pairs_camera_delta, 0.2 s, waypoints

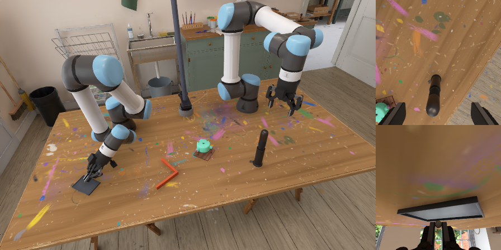R -482 252 1024, -60 80 7, 59 50 -64, 8. L 398 -69 907, 6 76 64, 67 45 -59, 82. Camera 853, -6 -77 -63

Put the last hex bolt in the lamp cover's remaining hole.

R: position x=+32 y=-12 z=-7 rotation rx=+5.7 ry=-1.0 rz=-1.6 grip=-3 | L: position x=+0 y=+0 z=+0 rotation rx=+0.0 ry=+0.0 rz=+0.0
